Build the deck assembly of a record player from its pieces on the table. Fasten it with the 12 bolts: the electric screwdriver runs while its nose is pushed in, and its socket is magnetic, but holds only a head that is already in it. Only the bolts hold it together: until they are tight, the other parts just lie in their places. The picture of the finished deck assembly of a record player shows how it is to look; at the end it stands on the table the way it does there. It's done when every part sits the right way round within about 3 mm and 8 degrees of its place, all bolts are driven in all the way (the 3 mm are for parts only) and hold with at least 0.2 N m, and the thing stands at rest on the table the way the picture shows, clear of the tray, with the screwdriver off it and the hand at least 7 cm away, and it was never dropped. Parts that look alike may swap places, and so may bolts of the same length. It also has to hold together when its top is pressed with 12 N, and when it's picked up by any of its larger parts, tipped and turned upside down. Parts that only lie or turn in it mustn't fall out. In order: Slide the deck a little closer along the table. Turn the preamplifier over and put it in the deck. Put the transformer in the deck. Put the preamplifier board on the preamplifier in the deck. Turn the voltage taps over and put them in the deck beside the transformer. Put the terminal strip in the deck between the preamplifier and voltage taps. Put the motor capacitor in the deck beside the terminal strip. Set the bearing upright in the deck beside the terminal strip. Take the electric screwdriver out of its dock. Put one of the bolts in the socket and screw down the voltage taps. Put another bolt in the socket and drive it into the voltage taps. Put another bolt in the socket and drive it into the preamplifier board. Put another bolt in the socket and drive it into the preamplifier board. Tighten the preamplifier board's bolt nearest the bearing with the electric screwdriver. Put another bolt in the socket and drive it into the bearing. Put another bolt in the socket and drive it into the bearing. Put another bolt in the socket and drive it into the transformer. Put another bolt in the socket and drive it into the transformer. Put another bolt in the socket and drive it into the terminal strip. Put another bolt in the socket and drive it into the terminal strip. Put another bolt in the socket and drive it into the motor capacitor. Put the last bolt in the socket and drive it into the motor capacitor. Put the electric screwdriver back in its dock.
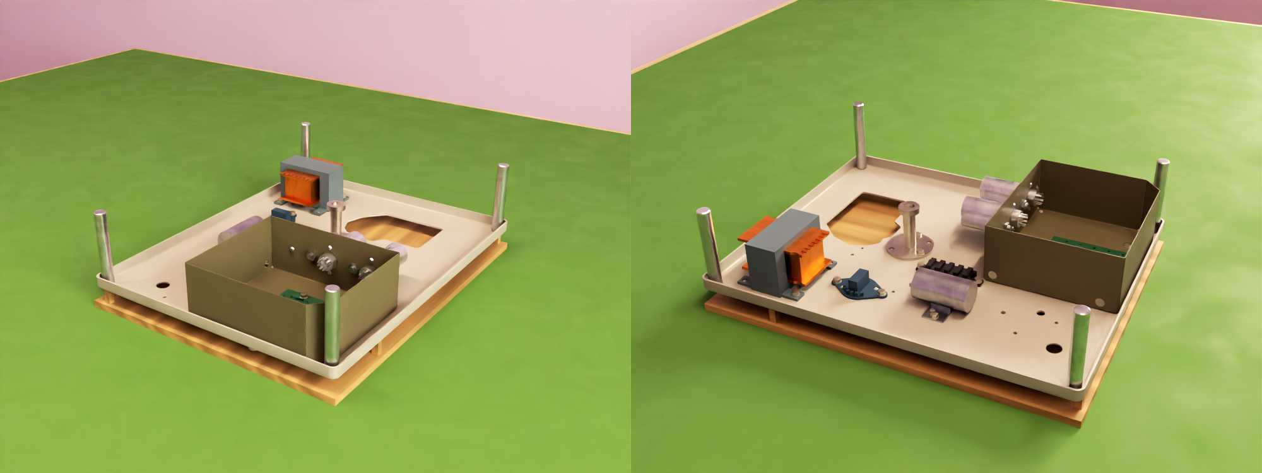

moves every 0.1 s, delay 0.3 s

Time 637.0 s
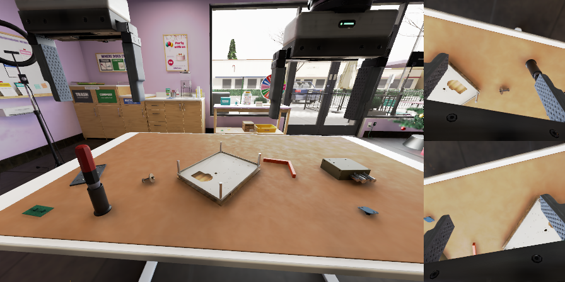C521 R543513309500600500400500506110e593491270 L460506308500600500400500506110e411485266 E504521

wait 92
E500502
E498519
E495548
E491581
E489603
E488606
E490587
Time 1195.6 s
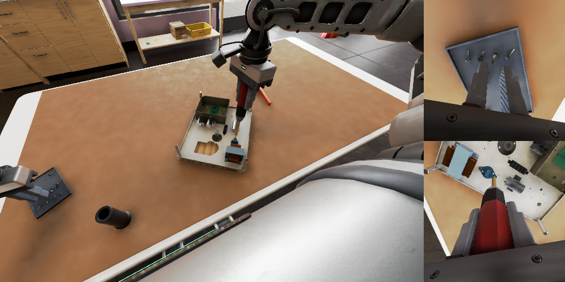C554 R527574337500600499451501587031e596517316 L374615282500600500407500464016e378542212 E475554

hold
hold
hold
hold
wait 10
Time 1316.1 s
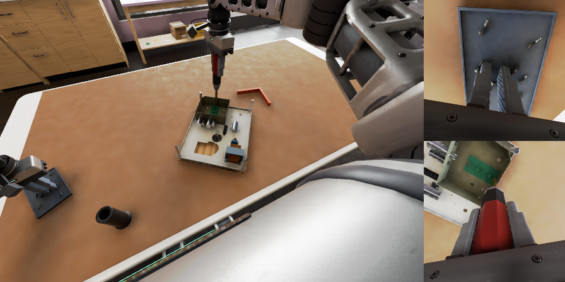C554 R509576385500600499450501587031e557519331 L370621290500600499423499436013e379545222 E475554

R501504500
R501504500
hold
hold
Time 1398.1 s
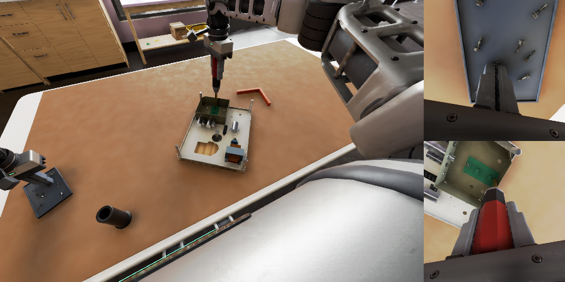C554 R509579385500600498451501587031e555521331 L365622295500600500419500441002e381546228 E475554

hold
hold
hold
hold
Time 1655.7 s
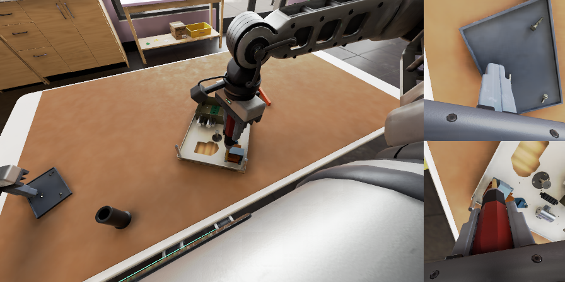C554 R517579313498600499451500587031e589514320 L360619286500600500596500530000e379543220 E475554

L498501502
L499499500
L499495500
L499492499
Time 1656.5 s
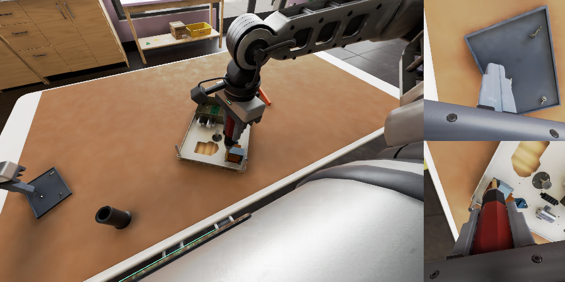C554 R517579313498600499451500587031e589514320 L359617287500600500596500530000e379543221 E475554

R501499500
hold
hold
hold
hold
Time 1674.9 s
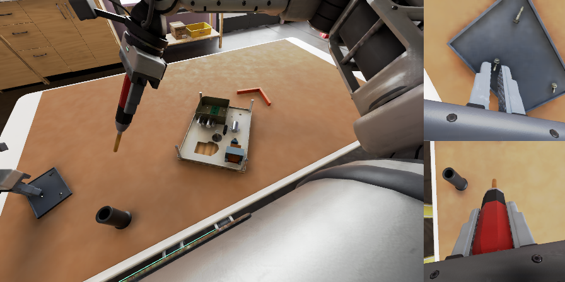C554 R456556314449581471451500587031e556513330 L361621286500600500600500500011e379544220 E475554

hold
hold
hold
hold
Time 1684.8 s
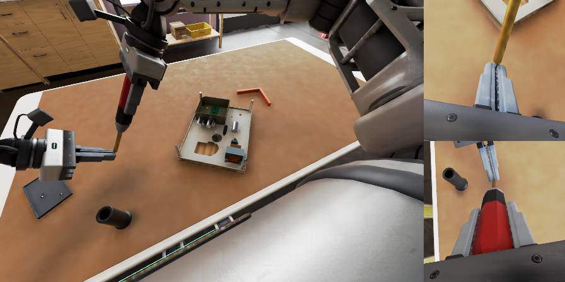C554 R456556314449581471451500587031e556513330 L435589302564568536549500413002e379545214 E475554

L503494503
L504494503
hold
L503495502
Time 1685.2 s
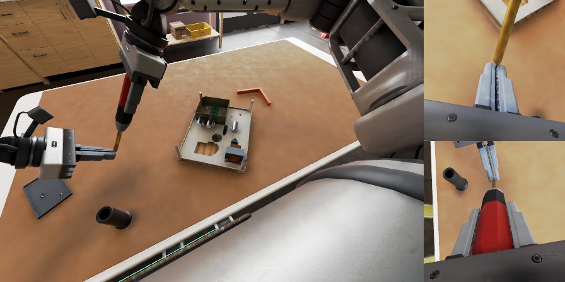C554 R456556314449581471451500587031e556513330 L436588303563569535549499413002e379545215 E475554

hold
hold
L502496501
hold
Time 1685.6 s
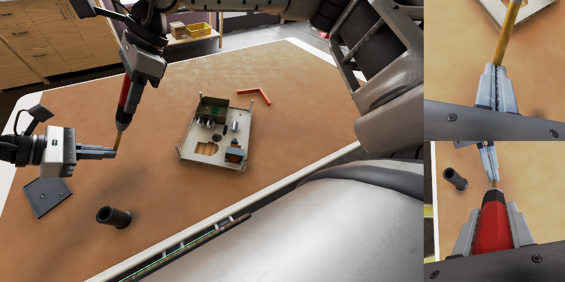C554 R456556314449581471451500587031e556513330 L436587303563569535549499413001e379545215 E475554

hold
hold
hold
hold
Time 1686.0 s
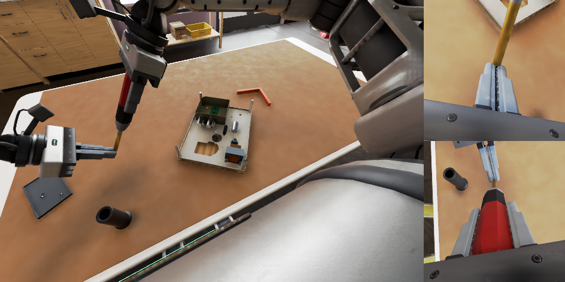C554 R456556314449581471451500587031e556513330 L436587303563569535549499413001e379545215 E475554

hold
hold
hold
hold
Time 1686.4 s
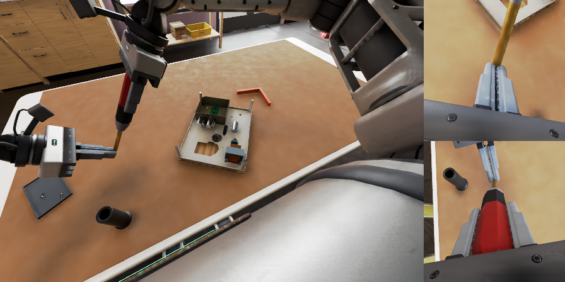C554 R456556314449581471451500587031e556513330 L436587303563569535549499413002e379545215 E475554

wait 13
L502497502501500499515
L502497502501500499509
hold
hold
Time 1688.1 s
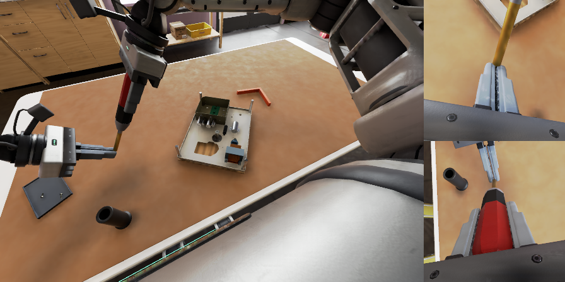C554 R456556314449581471451500587031e556513330 L436587303563569535549499413004e379545215 E475554

R502498500 L499500499500500500503
R507494503 L493495496500501501500
R514489508500500499500 L484492492500504502500
R527491514502500496500 L473497489502511507500
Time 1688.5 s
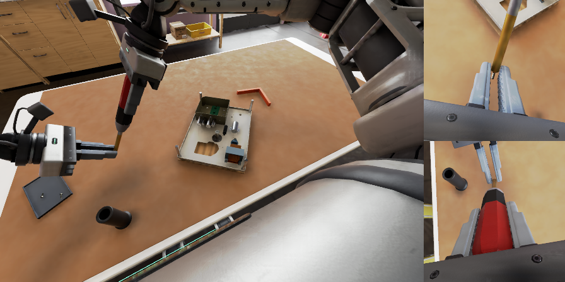C554 R456556314449581471451500587031e556513330 L437586303564568536549500413014e379545216 E475554

R539496519504500492500 L465507488503519512500
R548500522507500489500 L459515488503525516500e499495507
R553501524508500487500 L456520488504528517504
R555501522509500485500 L453521487504529518500
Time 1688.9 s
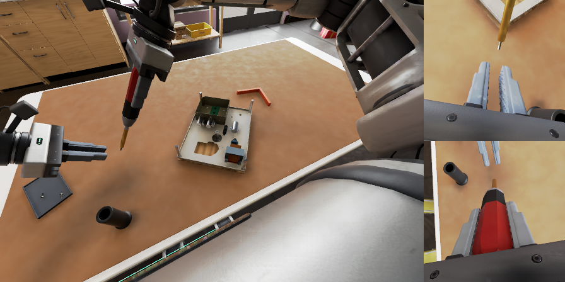C554 R464554318452584473451500587031e564512329 L428585300562572530539505408014e378543213 E475554

R555501521509500484500e523488490 L452521487504530519500
R553502521509500483500 L451521489504530519497
R551504523509500484500 L449521490504529519500
R546508522508500487500 L449519490504529519500
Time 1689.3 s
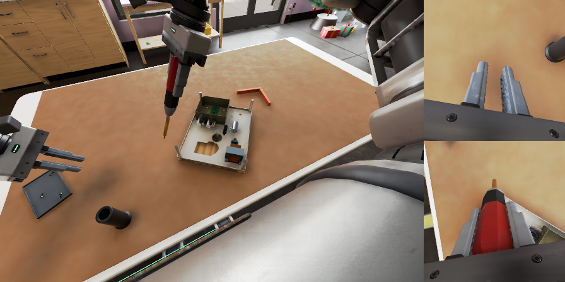C554 R487554327470594484451499587031e575508325 L409593295551585511497515401018e378541217 E475554

R540511519506500490500 L450517488504529519500
R532516515504500492500 L451517488504529519500
R525522511503500494500 L451518489504528518500
R516526507 L459521492503524515500
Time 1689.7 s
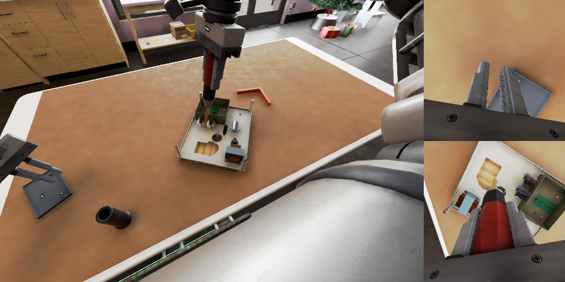C554 R507557336490599495451499587031e583508322 L388601291528596499452514413015e378541219 E475554

R507527504501500498500e503507500 L469523494503518512500
R501527502 L482524496502510507500
R498523501 L492521498501505503500
R499514500 L498512500
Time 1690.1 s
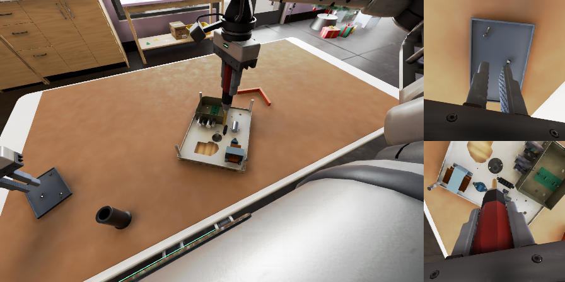C554 R516567341497600499451500587031e587512321 L369609287505600498421503438015e378542217 E475554

L500504500500500501500
hold
hold
hold
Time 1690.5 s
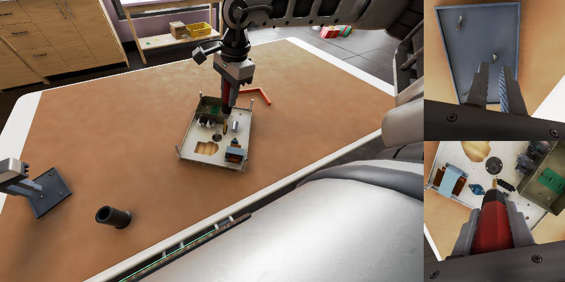C554 R516575341498600499451500587031e586514322 L366616286500600500417500444015e379544217 E475554

hold
hold
hold
hold
hold
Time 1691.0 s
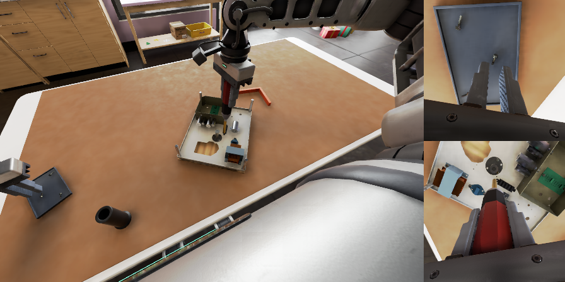C554 R516575341498600499451500587031e586514322 L366616286500600500417499444015e379544217 E475554

hold
hold
hold
hold
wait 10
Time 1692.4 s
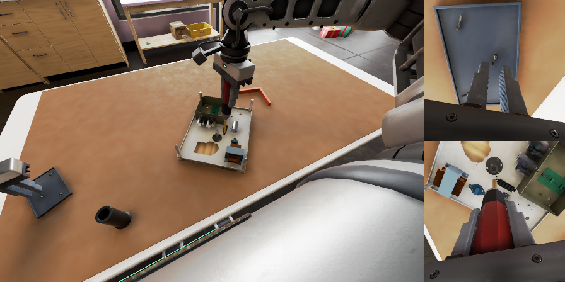C554 R516575341498600499451500587031e586514322 L366616286500600500417499444015e379544217 E475554

hold
hold
hold
hold
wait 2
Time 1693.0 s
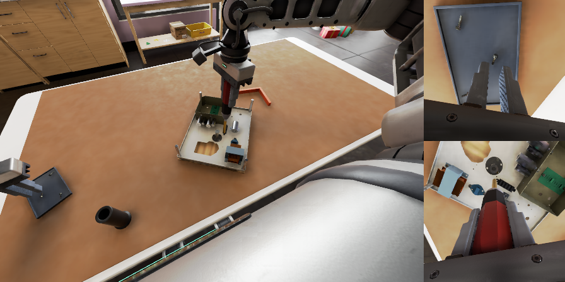C554 R516575341498600499451500587031e586514322 L366616286500600500417499444015e379544217 E475554

hold
hold
hold
hold
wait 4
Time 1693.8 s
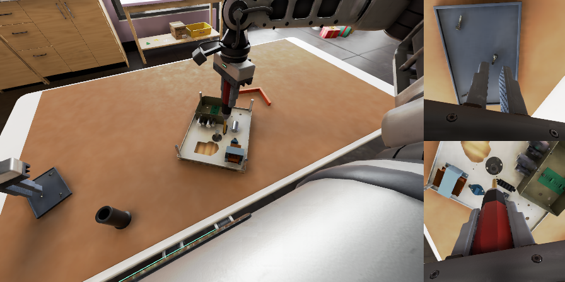C554 R516575341498600499451500587031e586514322 L366616286500600500417499444015e379544217 E475554

hold
hold
hold
hold
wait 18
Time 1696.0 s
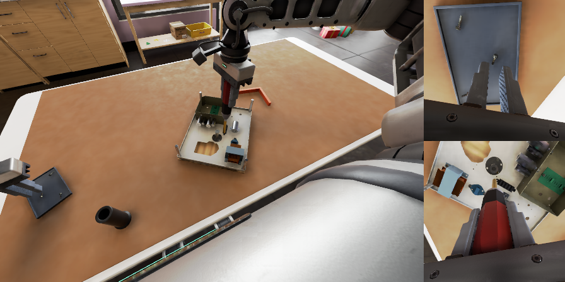C554 R516575341498600499451500587031e586514322 L366616286500600500417499444015e379544217 E475554

hold
hold
hold
hold
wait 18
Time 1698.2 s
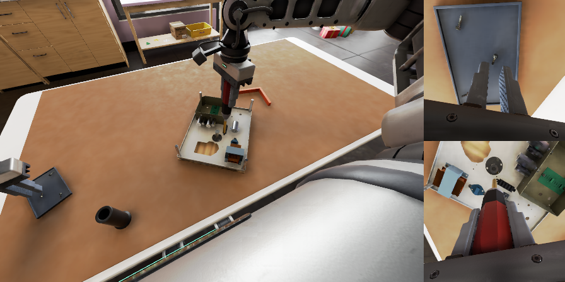C554 R516575341498600499451500587031e586514322 L366616286500600500417499444015e379544217 E475554

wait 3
R500499500 L500502500500502500496
R501501502 L500507501500505500500
R502503504 L501510501500507500500
R502503505 L501509501500506500500
R501502504 L500507501
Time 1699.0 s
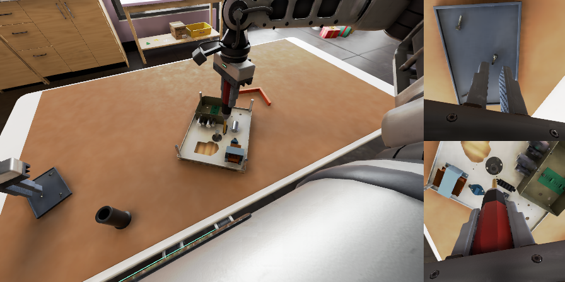C554 R516575341498600499451500587031e586514322 L366616286500600500416499445011e379544218 E475554

R501502502 L500507500
R500502501 L500505500
R500501500 L500502500
R500502500 L500501500500500500489
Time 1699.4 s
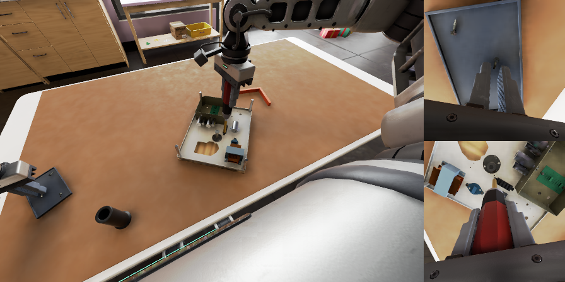C554 R517576343498600499451500587031e586515322 L366620287500600499413499451011e379545219 E475554

R500504500
R500504500
hold
hold
